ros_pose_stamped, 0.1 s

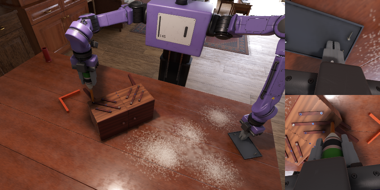R 588 -248 288, 1 -1 -100, 26 -96 1, 37. L 388 487 16, 2 -2 -100, -77 -64 0, 2. Base. Camera 1066 182 785, -68 -25 -69, -38 93 3
right_pose: {position: {x: 0.5883, y: -0.2477, z: 0.2882}, orientation: {x: 0.991, y: 0.133, z: 0.003, w: 0.004}}
right_gripper: {position: 0.0367}
left_pose: {position: {x: 0.3876, y: 0.4866, z: 0.0162}, orientation: {x: 0.905, y: -0.425, z: 0.011, w: 0.005}}
left_gripper: {position: 0.0019}
base: {forward: 0.0000, left: 0.0000, turn_left: 0.000}

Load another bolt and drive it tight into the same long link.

right_pose: {position: {x: 0.5892, y: -0.2485, z: 0.2837}, orientation: {x: 0.991, y: 0.132, z: 0.002, w: 0.003}}
right_gripper: {position: 0.0270}
left_pose: {position: {x: 0.3882, y: 0.4858, z: 0.0231}, orientation: {x: 0.905, y: -0.425, z: 0.011, w: 0.005}}
left_gripper: {position: 0.0000}
